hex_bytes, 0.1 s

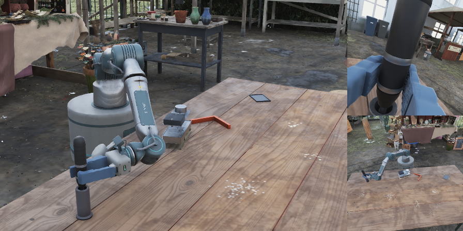R -271 566 1076, -83 3 -56, -56 -1 83, 30. Base. Camera 703, 0 34 94, 100 -1 0

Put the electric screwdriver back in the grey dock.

7F58027FF800800800FF4800800800
